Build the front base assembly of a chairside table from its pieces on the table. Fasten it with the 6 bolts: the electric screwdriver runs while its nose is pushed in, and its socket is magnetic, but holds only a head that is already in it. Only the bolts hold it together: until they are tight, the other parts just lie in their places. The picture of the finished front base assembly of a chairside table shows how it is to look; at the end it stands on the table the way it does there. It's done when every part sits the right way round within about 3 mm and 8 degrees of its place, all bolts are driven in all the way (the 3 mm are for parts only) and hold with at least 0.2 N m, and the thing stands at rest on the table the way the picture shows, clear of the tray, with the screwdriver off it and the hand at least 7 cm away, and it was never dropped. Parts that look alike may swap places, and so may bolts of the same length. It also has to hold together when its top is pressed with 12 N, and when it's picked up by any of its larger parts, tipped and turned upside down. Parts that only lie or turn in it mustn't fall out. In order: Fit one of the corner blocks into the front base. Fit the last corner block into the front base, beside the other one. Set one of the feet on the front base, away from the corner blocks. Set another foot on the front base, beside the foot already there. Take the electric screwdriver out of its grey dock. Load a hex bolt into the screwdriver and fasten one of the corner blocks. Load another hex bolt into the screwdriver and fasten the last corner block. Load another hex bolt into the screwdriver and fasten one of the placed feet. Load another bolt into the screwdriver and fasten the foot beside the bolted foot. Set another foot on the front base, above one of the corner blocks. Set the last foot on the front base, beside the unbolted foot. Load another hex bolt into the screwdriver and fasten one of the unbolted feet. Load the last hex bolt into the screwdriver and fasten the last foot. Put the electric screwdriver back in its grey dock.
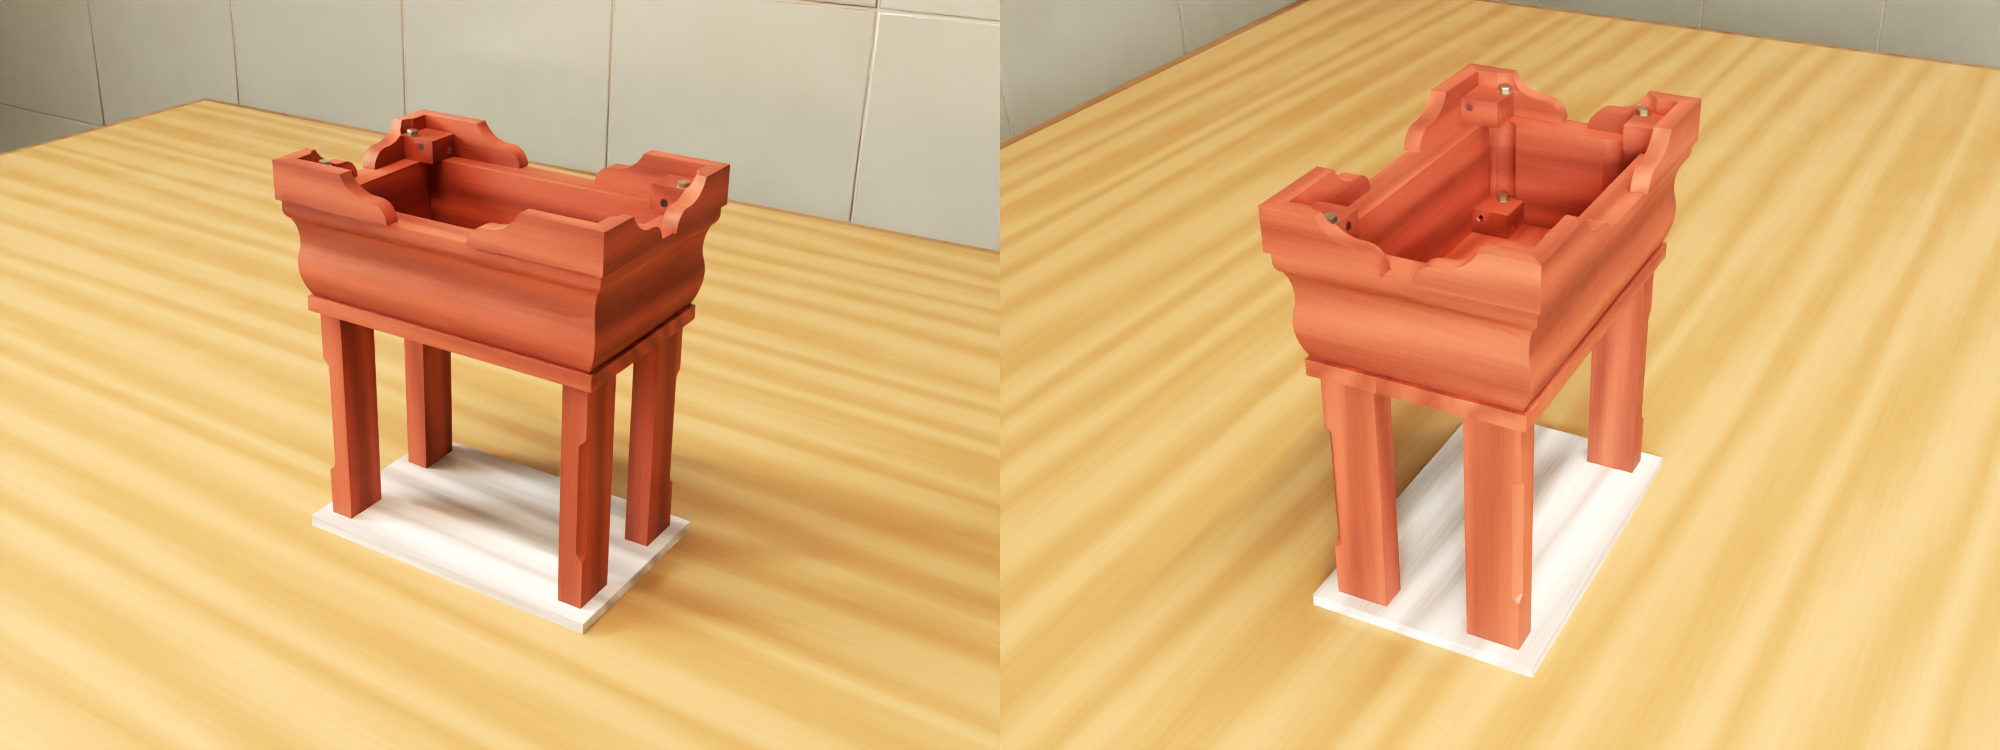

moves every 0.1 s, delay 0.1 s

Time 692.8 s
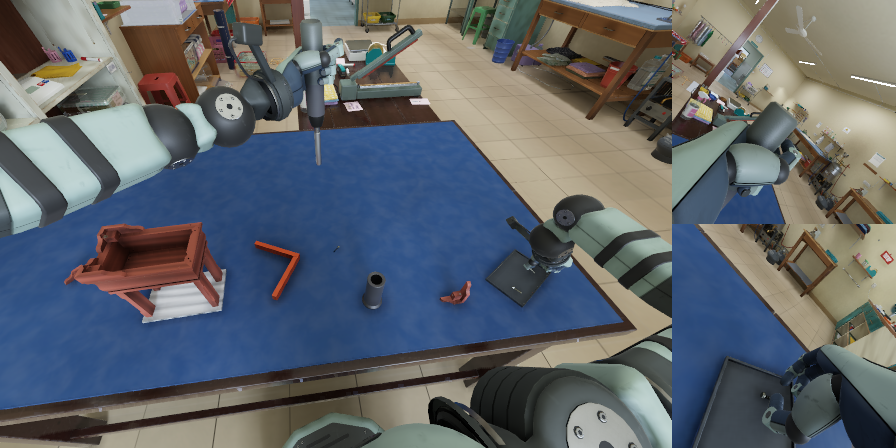C548 R626647346498599511598500520006t514527591i515553591m505536562r492534555e617580280 L503534361598493517517505402000t529447586i517470559m505470558r492473553e427530267 E477548

R499501498500506500500
R499500498500505500500
R499501498500504500500
R499504498500504499500
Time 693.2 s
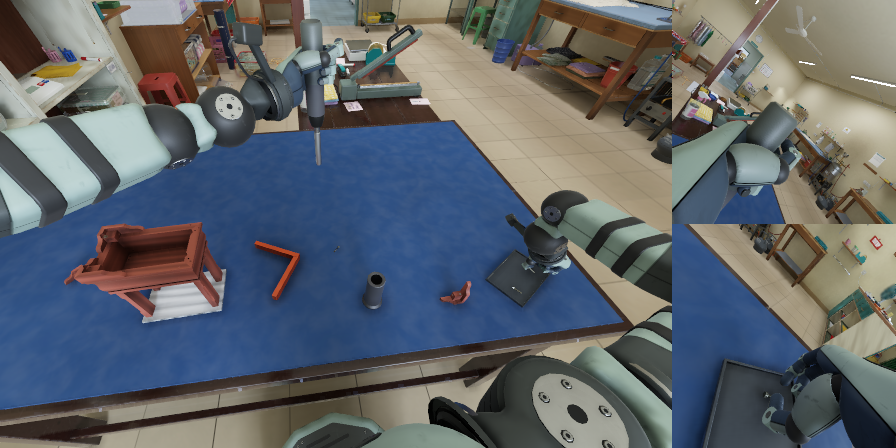C548 R625648347499599511599500511006t514527591i515553591m505536562r492534555e615575284 L503534361598493517517505402000t529447586i517470559m505470558r492473553e427530267 E477548

R499505498500503499500
R500506499
R500505499
R500504498 Lr499489491
